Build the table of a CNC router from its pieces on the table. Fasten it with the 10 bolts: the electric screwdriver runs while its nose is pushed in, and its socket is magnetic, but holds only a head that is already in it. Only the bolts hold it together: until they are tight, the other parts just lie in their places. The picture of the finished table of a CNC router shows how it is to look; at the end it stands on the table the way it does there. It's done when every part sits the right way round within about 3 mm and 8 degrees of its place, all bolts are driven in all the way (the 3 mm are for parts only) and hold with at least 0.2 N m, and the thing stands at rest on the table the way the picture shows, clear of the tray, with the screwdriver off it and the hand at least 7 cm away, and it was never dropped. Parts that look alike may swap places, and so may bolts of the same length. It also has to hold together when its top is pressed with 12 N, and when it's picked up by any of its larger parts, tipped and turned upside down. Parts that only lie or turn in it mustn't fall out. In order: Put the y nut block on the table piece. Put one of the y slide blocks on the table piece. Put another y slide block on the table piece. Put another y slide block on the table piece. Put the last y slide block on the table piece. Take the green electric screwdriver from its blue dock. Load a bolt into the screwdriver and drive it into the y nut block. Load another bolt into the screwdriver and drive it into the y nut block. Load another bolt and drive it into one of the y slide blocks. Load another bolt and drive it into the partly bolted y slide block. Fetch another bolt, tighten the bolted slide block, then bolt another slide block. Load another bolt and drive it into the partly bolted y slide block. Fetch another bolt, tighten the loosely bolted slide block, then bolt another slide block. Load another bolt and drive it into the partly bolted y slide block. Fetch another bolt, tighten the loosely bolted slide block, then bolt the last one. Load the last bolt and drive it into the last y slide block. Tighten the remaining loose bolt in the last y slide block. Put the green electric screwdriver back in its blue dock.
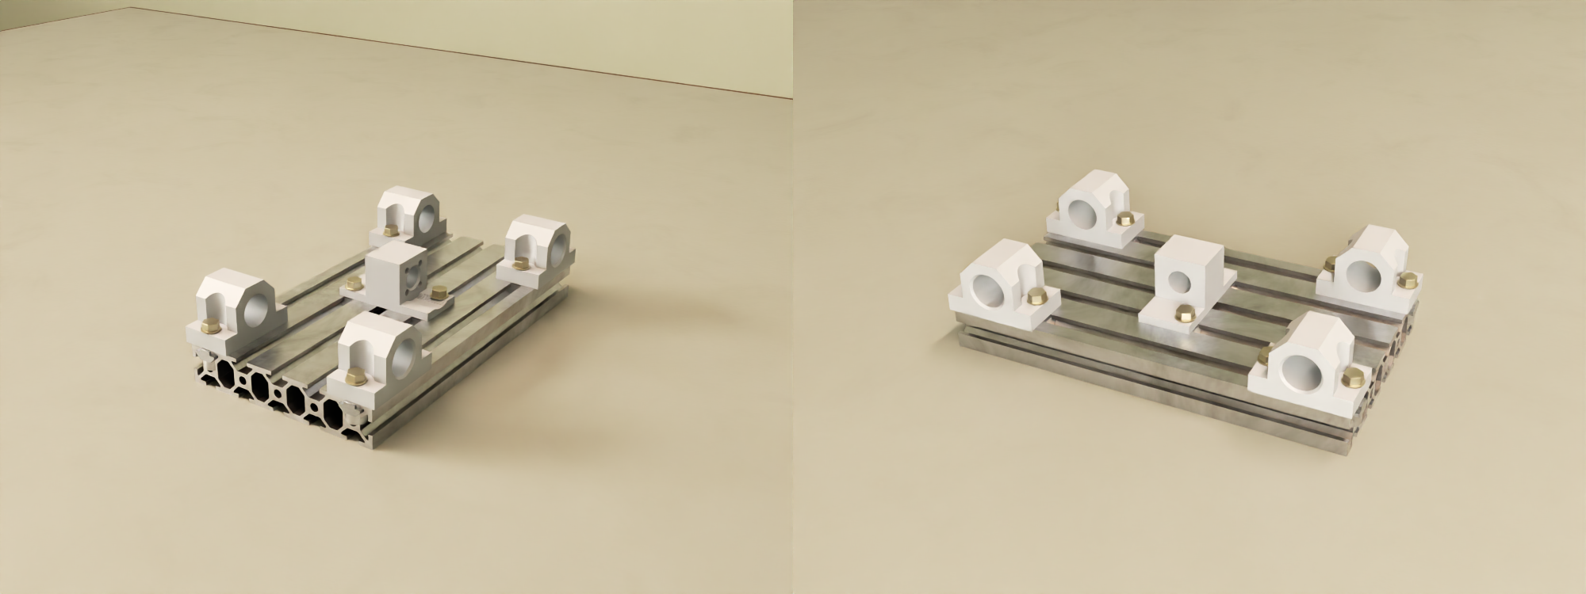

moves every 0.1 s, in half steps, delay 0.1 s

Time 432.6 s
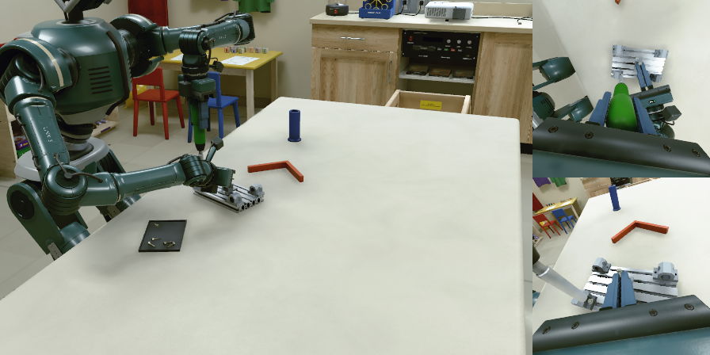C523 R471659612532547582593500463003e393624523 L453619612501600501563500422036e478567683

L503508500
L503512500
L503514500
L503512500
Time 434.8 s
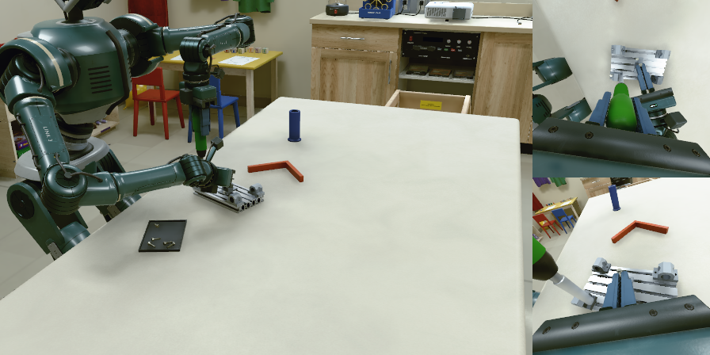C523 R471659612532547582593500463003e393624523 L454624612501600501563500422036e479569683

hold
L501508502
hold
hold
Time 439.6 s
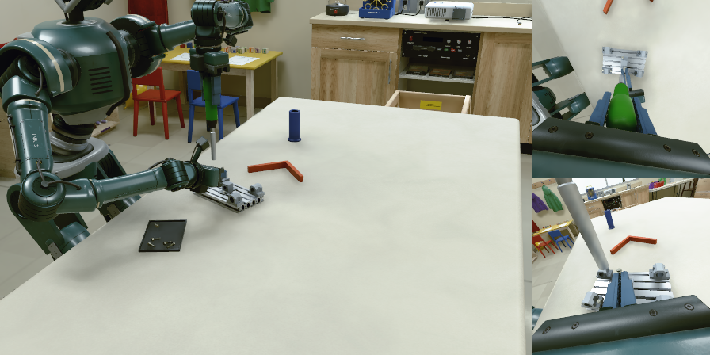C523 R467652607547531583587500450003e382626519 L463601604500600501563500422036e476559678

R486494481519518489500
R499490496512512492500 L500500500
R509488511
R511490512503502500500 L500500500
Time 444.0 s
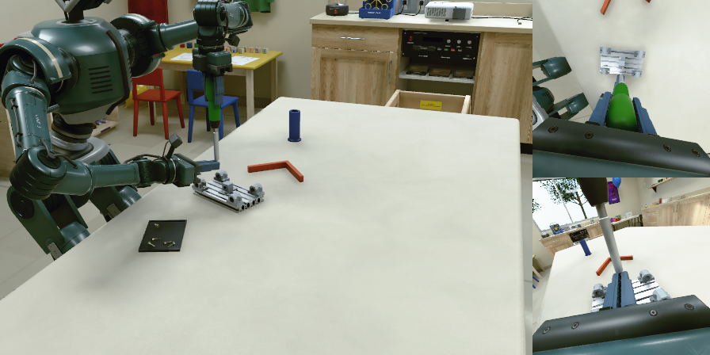C523 R466645605578516560561500421003e386609510 L465601603501600501563500422036e476558677

hold
hold
hold
hold
R500500500
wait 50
R500500500500502500514
R500500500500502500512
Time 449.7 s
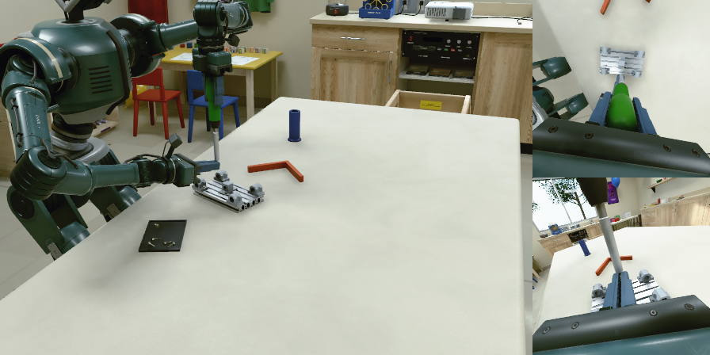C523 R466645605578516560561500421003e386609510 L465601603501600501563500422036e476558677

R500500500500500500500
hold
R497500497
R480496486
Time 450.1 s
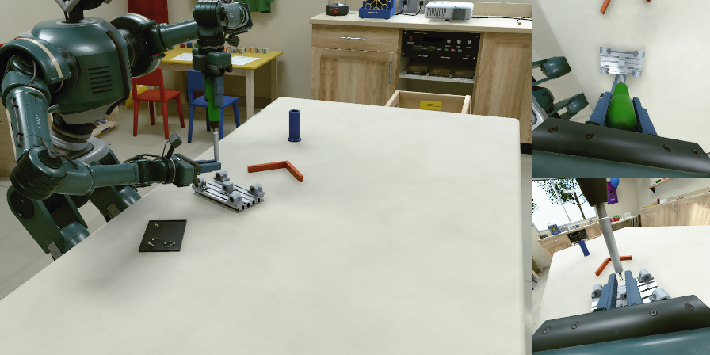C523 R466645605578516560561501420015e386609510 L464601603501600501563500422036e476559677

R465494472501502502500
R463494463505508506500
R473494460511514512500 L501500504
R490496464514520517500 L503506521
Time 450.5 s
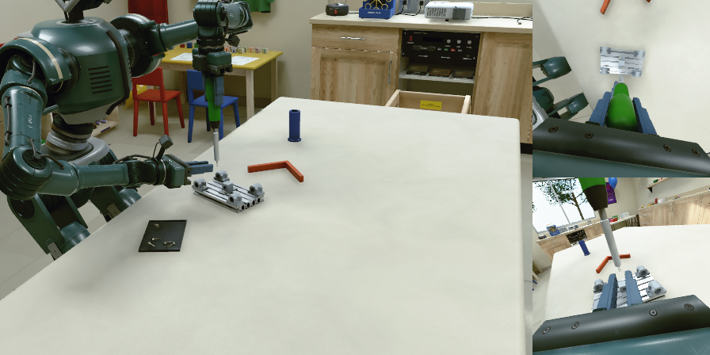C523 R460644599580517558558503419015e379607507 L464601603501600501563500422036e476559677

R505498469517524520500 L506512543
R512498474517526520500 L510520566
R512500474516526521500 L513526582e501516584
R509502474517526522500 L513534582
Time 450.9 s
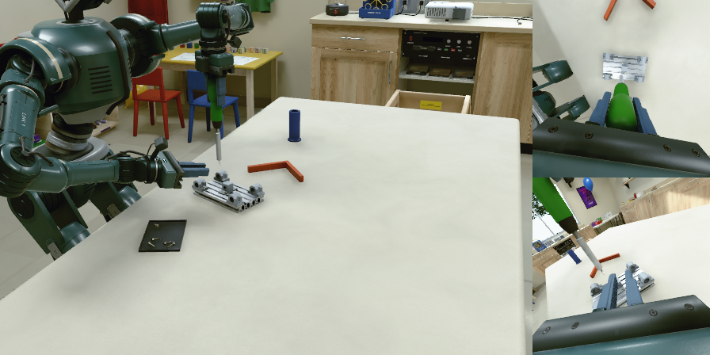C523 R460643592586522546542520412015e376605505 L466604612501600500563500422036e477561686

R506502473517526522500 L509538569
R503504473515526524500 L506542540
R500504473514526522500e513486497 L503542516
R496506474513526524500 L500532503
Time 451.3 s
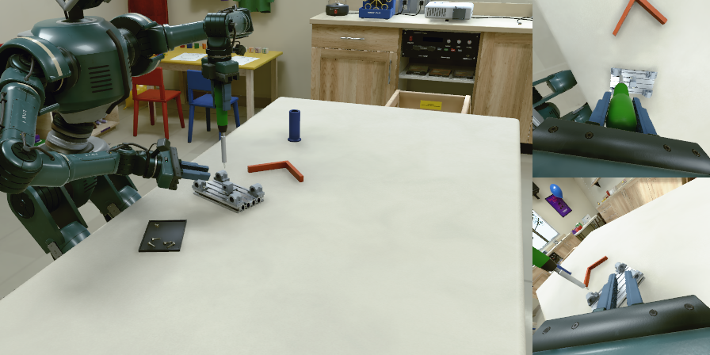C523 R461644587589533532520536409015e377603505 L468612626501600500563500422036e476566700

R496506474514524525500 L500518500
R493506477512524526500 L498508501
R490508477512524526500 L498504501
R487508479511524528500 L500502500
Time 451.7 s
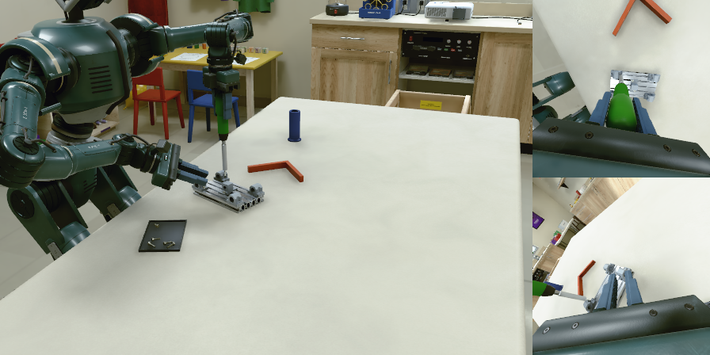C523 R460645581586547520495546412015e379600504 L468617626501600501563500422036e476569701

R484510479509524529500
R481508482508522527500 L499500498
R480508483509522529500 L499502498
R477508483508520530500 L500502500
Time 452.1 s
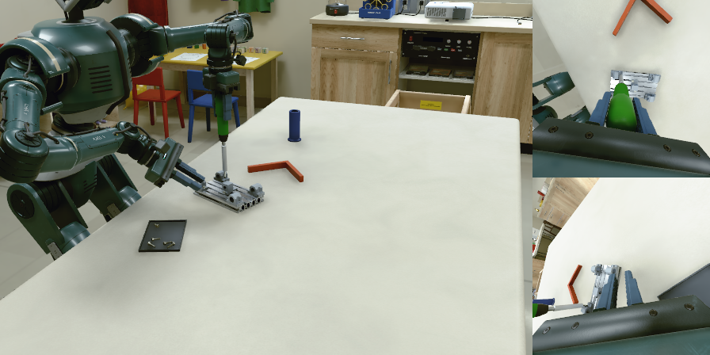C523 R457647577577563510470549418015e382597504 L468618626501600501563500422036e476569701

R474510485508520530500 L500502500
R470510487506520532500
R467510489508518533500
R465510491506516534500
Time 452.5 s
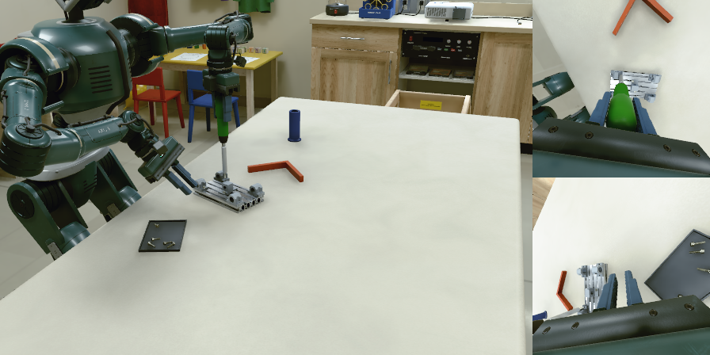C523 R451649574561579503447544427015e384594504 L468619626501600501563500422036e476570701

R464510492505516533500
R461510494503514534500
R458512494505514536500
R456512496505512536500
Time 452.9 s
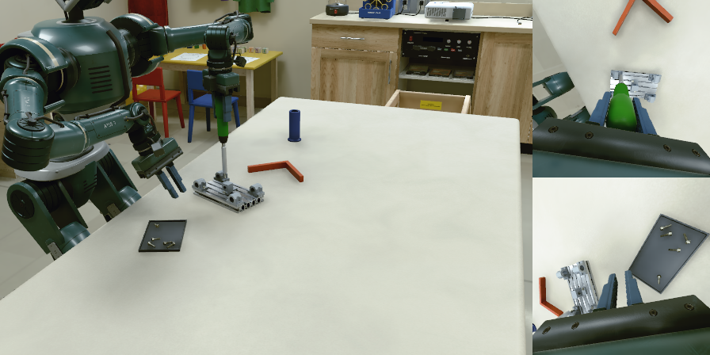C523 R443651572540592500430531436015e386592505 L467619626501600501563500422036e476570701

R455512497503512537500
R455514497503510537500
R458522497503510534500e510498502
R466540498502508527500 Le498494501
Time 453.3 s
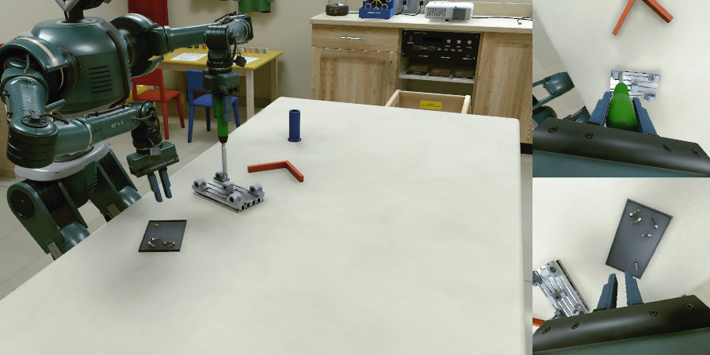C523 R433653571514599500418511443015e388591505 L467619626501600501563500422036e476570701

R477554498502504517500
R487550501499502508500
R494536500
R500518500500500500500
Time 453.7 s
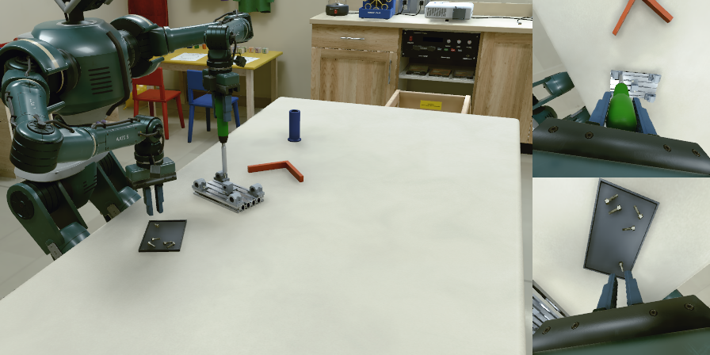C523 R428663570499600501415500447015e389594506 L467619626501600501563500422036e476569701

hold
hold
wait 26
R500502500
R500508500 L501500502
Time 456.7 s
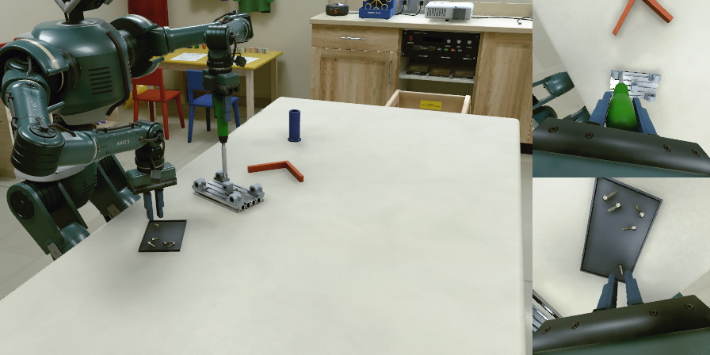C523 R428665571499600501415500447015e389595506 L467619626501600501563500422036e476569701

R497514500 L501502502
R497514500 L500504500
R500514500 L500504500
R500512500 L500504500
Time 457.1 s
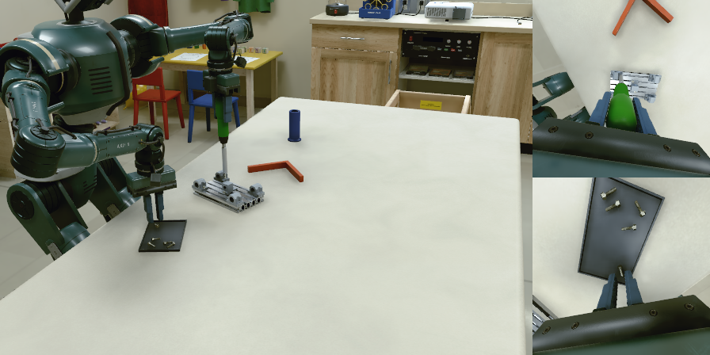C523 R428668570499600501415500447015e389597507 L468620626501600501563500422036e476570701

R500508500 L500504500
R500504500
L498502501
hold
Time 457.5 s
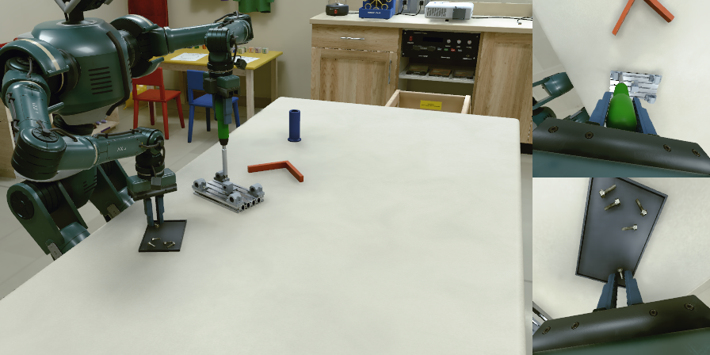C523 R428670570499600501415500447015e389597507 L468621626501600501563500422036e476570701

hold
hold
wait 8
R500500500500500500492
L500500500
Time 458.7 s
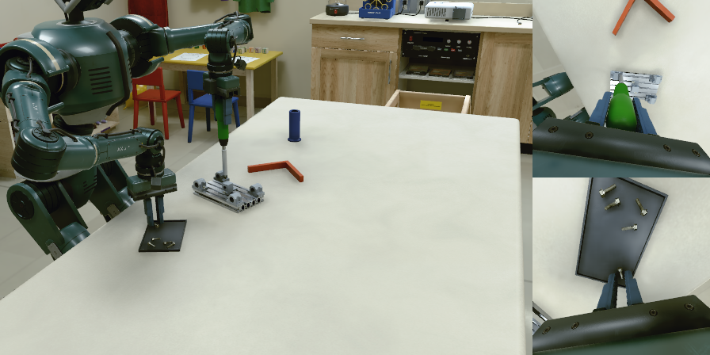C523 R428670571499600501415500447015e389597507 L468621627501600501563500422036e476570701

L499502498
L499502498
L500502500
R500502500 L500502500
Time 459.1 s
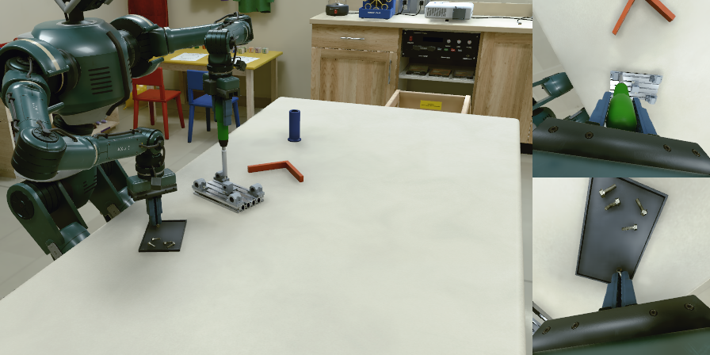C523 R428670570499600501415500447004e389597507 L468622626501600501563500422036e476571701

R500504500 L500502500
R500506500 L500502500
L500502500
R500504500
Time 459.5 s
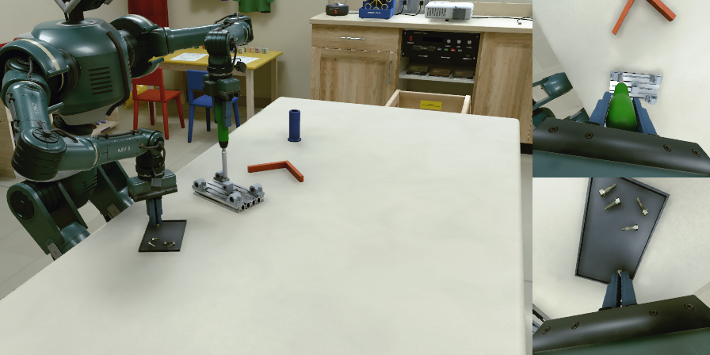C523 R428670570499600501415500447004e389598507 L468623626501600501563500422036e476571701

R500502500500500500495
hold
hold
hold
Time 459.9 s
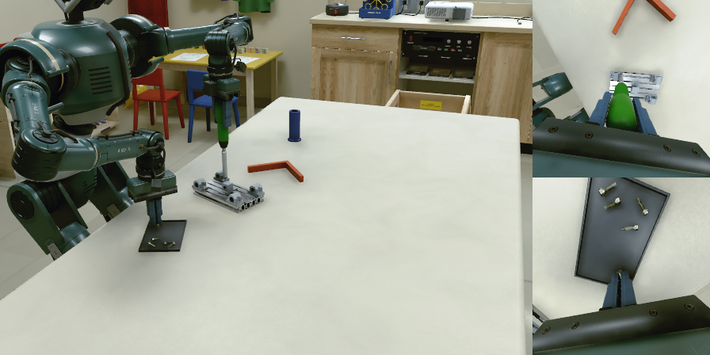C523 R428671570499600501415500447003e389598507 L468623626501600500563500422036e476571701

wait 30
R500494500 L500502500
R500476500 L500504500
R501454502499498498500 L500506500
R508440506499492493500 L500508500
R516440512498486489500 L500510500
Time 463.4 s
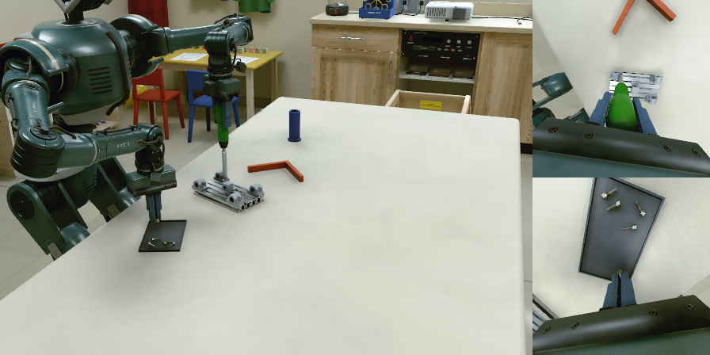C523 R428666571500600500416500446003e389596507 L468623626501600501563500422036e476571701

R526462520496478483500
R531484526493472477500
R532494528492470475500
R532494528493472474500
